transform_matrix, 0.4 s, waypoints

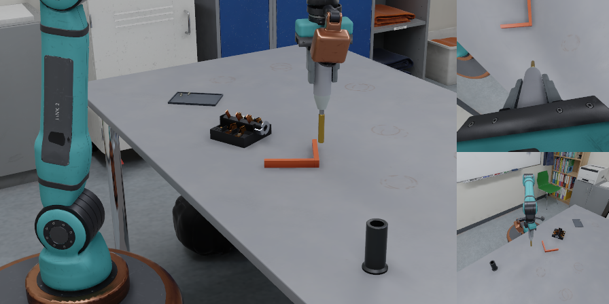R 257 -581 271, 0 1 -100, 58 -81 -1, 38. Base. Camera -1161 -1178 764, 79 47 -40, 49 -87 -3
matrix: 0.814 0.581 0.004 0.257 0.581 -0.814 0.010 -0.581 0.009 -0.006 -1.000 0.271; gripper: 0.038
base: 0.000 0.000 0.000

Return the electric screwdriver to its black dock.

matrix: 0.996 0.084 0.003 0.176 0.084 -0.996 0.009 -0.650 0.004 -0.008 -1.000 0.278; gripper: 0.028
